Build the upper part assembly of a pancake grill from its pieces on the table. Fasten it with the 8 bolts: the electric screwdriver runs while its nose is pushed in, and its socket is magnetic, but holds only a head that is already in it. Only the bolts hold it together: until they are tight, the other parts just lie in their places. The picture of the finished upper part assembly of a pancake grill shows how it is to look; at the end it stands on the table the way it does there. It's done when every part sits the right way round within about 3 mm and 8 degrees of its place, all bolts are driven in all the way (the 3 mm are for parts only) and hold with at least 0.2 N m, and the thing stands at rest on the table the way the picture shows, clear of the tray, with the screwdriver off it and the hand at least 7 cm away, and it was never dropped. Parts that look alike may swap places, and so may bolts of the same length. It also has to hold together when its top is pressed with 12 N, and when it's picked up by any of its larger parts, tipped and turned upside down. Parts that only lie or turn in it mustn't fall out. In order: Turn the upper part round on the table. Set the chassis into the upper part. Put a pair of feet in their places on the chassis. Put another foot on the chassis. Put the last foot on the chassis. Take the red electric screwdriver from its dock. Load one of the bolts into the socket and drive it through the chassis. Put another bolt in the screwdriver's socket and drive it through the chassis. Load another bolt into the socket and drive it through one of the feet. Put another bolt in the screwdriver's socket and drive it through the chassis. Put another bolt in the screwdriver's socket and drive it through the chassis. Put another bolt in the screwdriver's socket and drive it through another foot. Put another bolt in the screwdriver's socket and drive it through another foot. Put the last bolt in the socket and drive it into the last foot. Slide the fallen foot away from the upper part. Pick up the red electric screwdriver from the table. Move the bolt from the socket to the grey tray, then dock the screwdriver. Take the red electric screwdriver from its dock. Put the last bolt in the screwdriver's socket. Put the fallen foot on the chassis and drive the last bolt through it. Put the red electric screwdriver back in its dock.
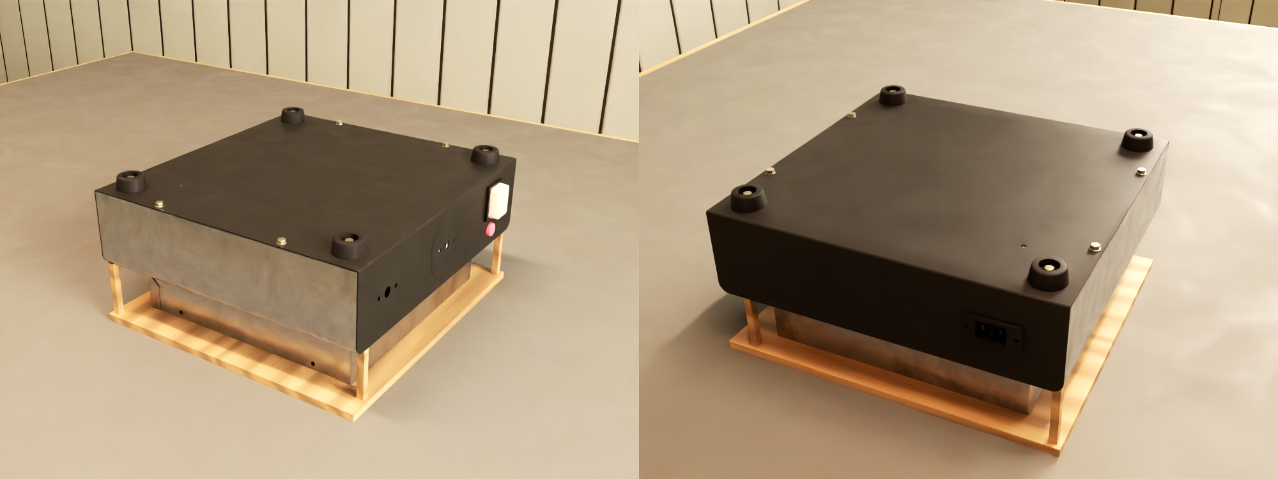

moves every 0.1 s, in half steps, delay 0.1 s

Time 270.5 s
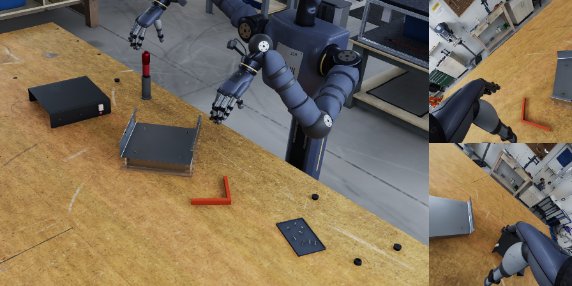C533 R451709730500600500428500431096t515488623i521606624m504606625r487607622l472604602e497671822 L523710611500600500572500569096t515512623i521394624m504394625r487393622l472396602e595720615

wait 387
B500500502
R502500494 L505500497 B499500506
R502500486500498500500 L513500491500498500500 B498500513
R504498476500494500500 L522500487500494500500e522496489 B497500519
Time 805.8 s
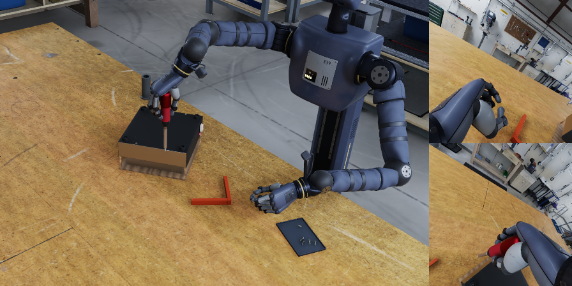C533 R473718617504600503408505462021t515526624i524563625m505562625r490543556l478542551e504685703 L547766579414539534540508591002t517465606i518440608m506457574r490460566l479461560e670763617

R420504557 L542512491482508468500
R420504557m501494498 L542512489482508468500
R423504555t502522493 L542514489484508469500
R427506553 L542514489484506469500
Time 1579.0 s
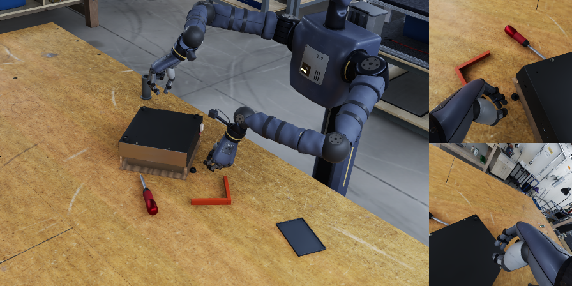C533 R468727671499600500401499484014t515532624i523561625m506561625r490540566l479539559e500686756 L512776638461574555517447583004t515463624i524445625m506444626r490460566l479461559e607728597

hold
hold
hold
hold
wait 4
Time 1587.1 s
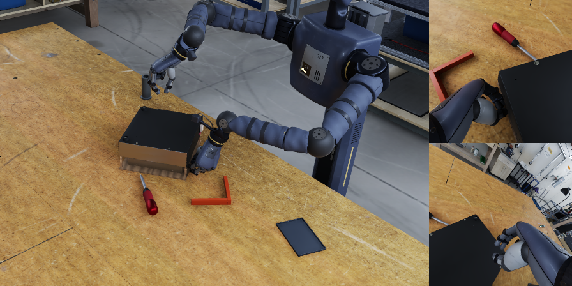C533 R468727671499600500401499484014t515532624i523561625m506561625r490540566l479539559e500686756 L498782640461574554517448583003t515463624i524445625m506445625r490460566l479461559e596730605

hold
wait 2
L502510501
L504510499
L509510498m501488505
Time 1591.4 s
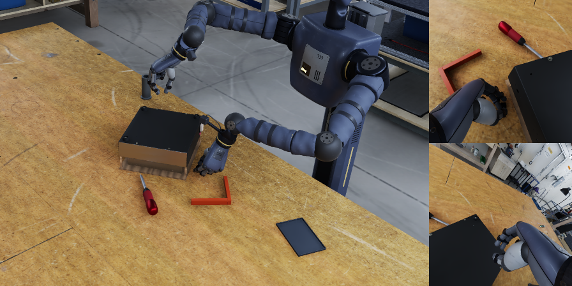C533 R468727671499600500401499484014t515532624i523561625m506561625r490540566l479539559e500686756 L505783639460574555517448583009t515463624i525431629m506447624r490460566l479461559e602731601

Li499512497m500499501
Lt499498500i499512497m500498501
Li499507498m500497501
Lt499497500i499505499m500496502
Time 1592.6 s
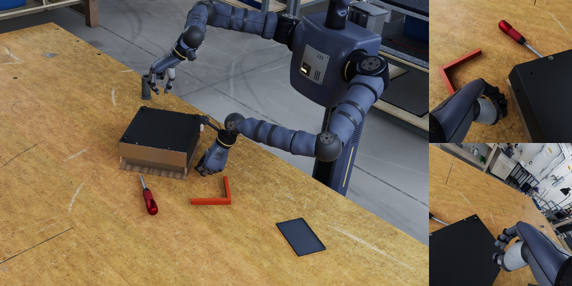C533 R468727671499600500401499484014t515532624i523561625m506561625r490540566l479539559e500686756 L505783639461574555517447583003t514463625i525443626m506447624r490460566l479461559e602731601

L494500500t501495498i498507498m501490504
L494498500m501490504
L494496500t501495499i498508497m501489504
L496494501t501497500m501495502
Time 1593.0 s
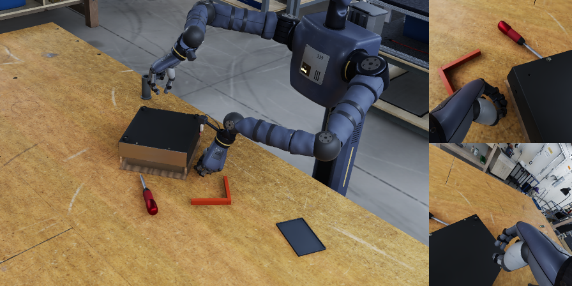C533 R468727671499600500401499484014t515532624i523561625m506561625r490540566l479539559e500686756 L504783639461574555517447583002t515460623i523447625m507439627r490460566l479461559e601731602

L498492501t500501500i500499500m500504498
L500488500t500502501i501496502m499507498
L502486501t500503501m499506498
L506484500
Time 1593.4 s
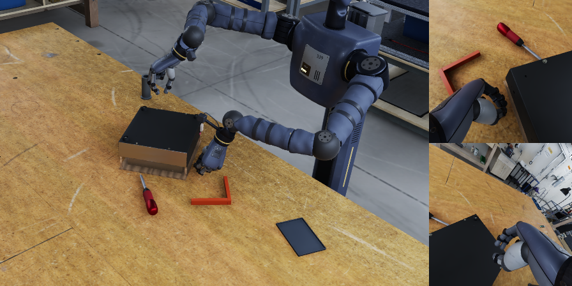C533 R468727671499600500401499484014t515532624i523561625m506561625r490540566l479539559e500686756 L504781639461574555517447583002t515461624i523446625m506442626r490460566l479461559e601730602

L510484501i500499500e505488489
L515482498
L522480496
L524480494
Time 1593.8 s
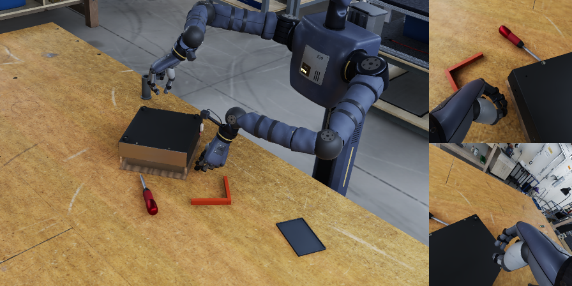C533 R468727671499600500401499484014t515532624i523561625m506561625r490540566l479539559e500686756 L506777639461574555516447583003t515462624i524445625m506444625r490460566l479461559e602728600

L522482496
L518486497
L511492497
L505496497
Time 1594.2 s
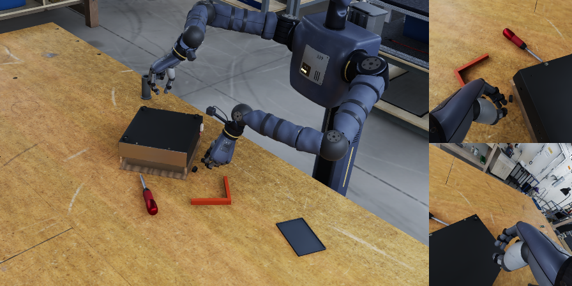C533 R468727671499600500401499484014t515532624i523561625m506561625r490540566l479539559e500686756 L510773638461574555517447583003t515462624i524444625m506444625r490460566l479461559e605727597

hold
hold
hold
hold
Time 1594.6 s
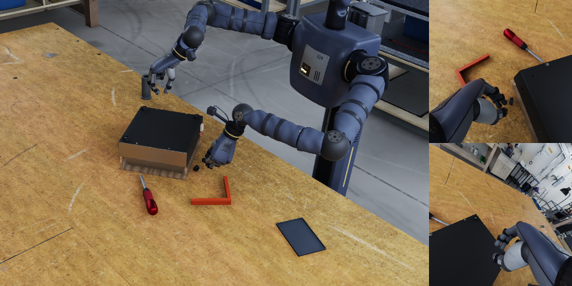C533 R468727671499600500401499484014t515532624i523561625m506561625r490540566l479539559e500686756 L511773638461574555516447583003t515462624i524444625m506444625r490460566l479461559e606726597

hold
hold
hold
hold
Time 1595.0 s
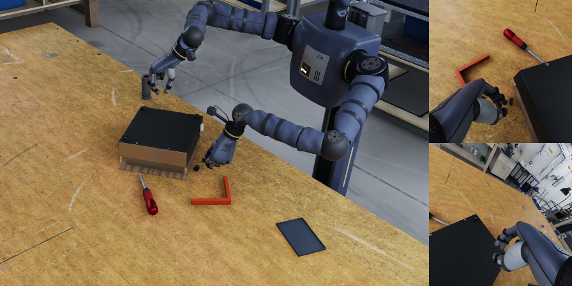C533 R468727671499600500401499484014t515532624i523561625m506561625r490540566l479539559e500686756 L511773638461574555517447583003t515462624i524444625m506444625r490460566l479461559e606726597

hold
hold
hold
hold
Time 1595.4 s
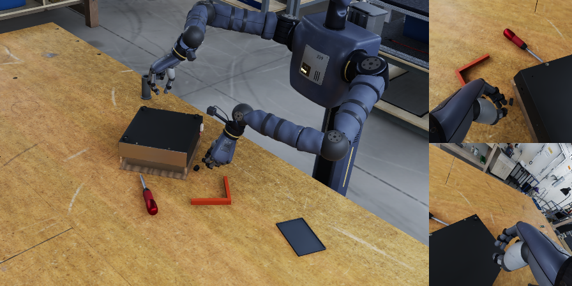C533 R468727671499600500401499484014t515532624i523561625m506561625r490540566l479539559e500686756 L511773638461574555517447583003t515462624i524444625m506444625r490460566l479461559e606726597

hold
hold
hold
hold
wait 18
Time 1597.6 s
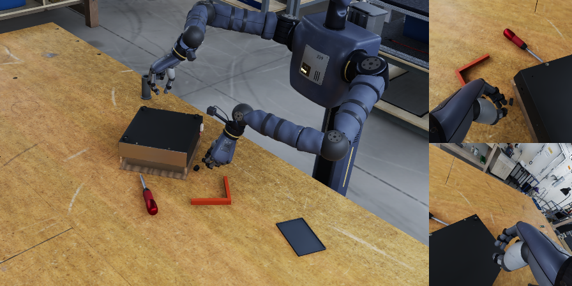C533 R468727671499600500401499484014t515532624i523561625m506561625r490540566l479539559e500686756 L511773638461574555517447583003t515462624i524444625m506444625r490460566l479461559e606726597

hold
hold
hold
hold
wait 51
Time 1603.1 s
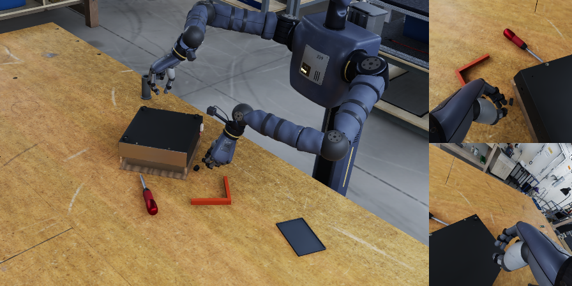C533 R468727671499600500401499484014t515532624i523561625m506561625r490540566l479539559e500686756 L511773638461574555517447583003t515462624i524444625m506444625r490460566l479461559e606726597

hold
hold
hold
hold
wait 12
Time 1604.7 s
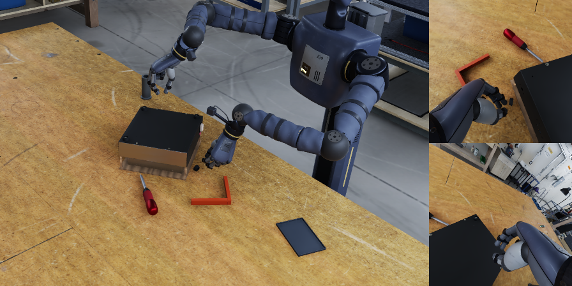C533 R468727671499600500401499484014t515532624i523561625m506561625r490540566l479539559e500686756 L511773638461574555517447583003t515462624i524444625m506444625r490460566l479461559e606726597

hold
hold
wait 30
L502500501
L504496499
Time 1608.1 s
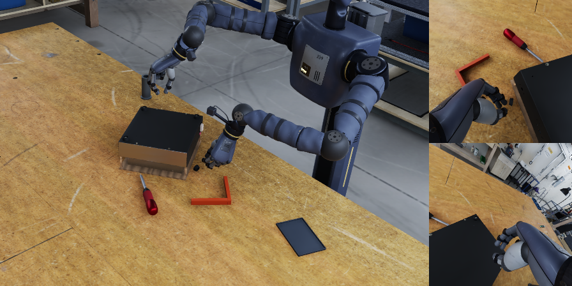C533 R468727671499600500401499484014t515532624i523561625m506561625r490540566l479539559e500686756 L511773638461574555517447583003t515462624i524444625m506444625r490460566l479461559e606726597

L511490499
L520484495
L527482493
L529480493
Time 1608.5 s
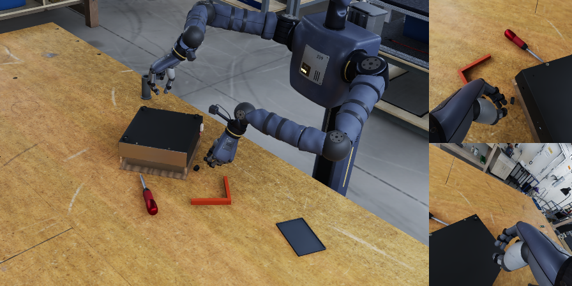C533 R468727671499600500401499484014t515532624i523561625m506561625r490540566l479539559e500686756 L513771638461574555517447583003t515462624i524444625m506444625r490460566l479461559e608726595

L526480497
L519484497
L513490497
L506496500
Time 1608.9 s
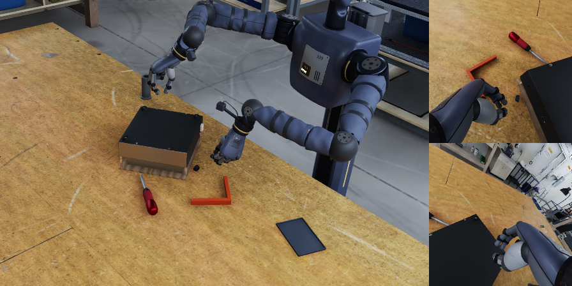C533 R468727671499600500401499484014t515532624i523561625m506561625r490540566l479539559e500686756 L518767636461574555517447583003t515462624i524444625m506444625r490460566l479461559e612724593

hold
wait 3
Lt500502500i500497501m500501499
Lt499513502i500483503m499508492
Lt499531503i499467503m499516473
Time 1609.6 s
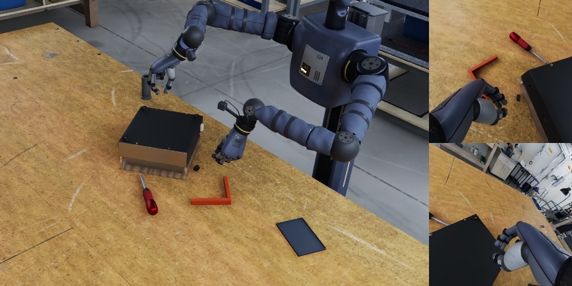C533 R468727671499600500401499484014t515532624i523561625m506561625r490540566l479539559e500686756 L519767636461574555517447583005t515463625i524443626m506445625r490460566l479461559e612724592

Lt500542499i493458498m500513458
Lt501537496i493467495m501505463
Li494482495m501497477
Li497493498
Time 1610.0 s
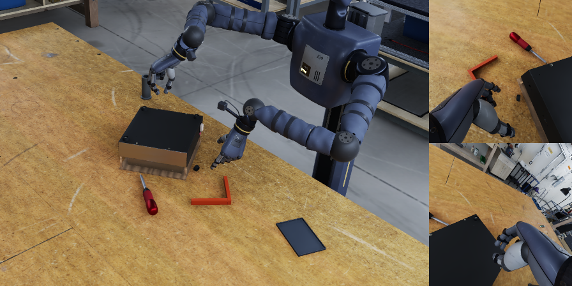C533 R468727671499600500401499484014t515532624i523561625m506561625r490540566l479539559e500686756 L519767636461574555517447583063t515506624i518398625m506459580r490460566l479461559e612724592

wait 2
Lm500500499
Lt500498501i500503501
hold
Lt500490501i499504501
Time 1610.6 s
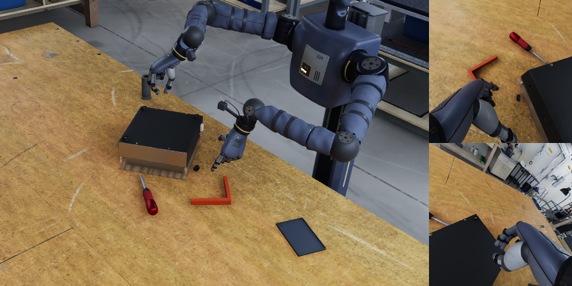C533 R468727671499600500401499484014t515532624i523561625m506561625r490540566l479539559e500686756 L519767636461574555517447583071t515512623i516395624m506457574r490460566l479461559e612724592

Lt500492501i499508501
hold
Lt500497501i500506501
Lt500486501i501514501m500500498r500500498l500499498
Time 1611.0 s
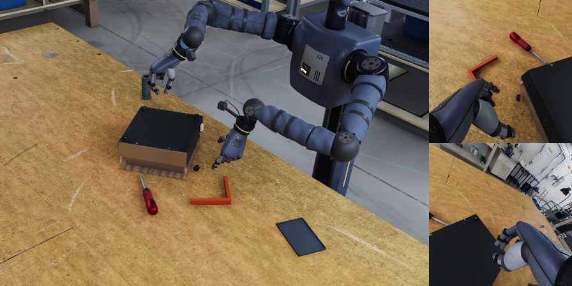C533 R468727671499600500401499484014t515532624i523561625m506561625r490540566l479539559e500686756 L519767636461574555517447583058t515503624i515403625m506457574r490460566l479461559e612724592

Lt500478501i501521501m500500497r500500497l501500497
Lt501479500i501520500m500500497l501500497
Lt502471495i502528495m500500497r500500497l501500497
Lt502467490i503531490m500500497r500500497
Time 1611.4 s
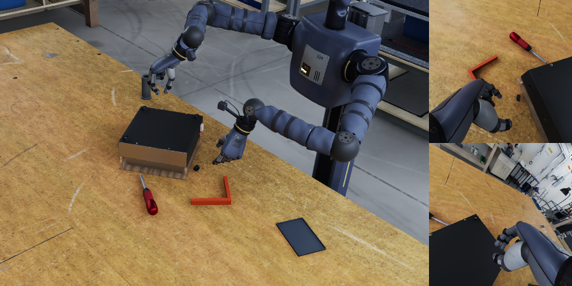C533 R468727671499600500401499484014t515532624i523561625m506561625r490540566l479539559e500686756 L519767636461574555517447583029t515484626i516423627m506457571r490460563l479461557e612724592

Lt499504500i499496500m500500502r500500502l500500503
L502500501498502499500t499511502i498490503m500500505r500500505
L499500502496506501500t499513504m500500502r500500502l500501503
L498500501491512502500i499498501m500500502r500500502l500500502
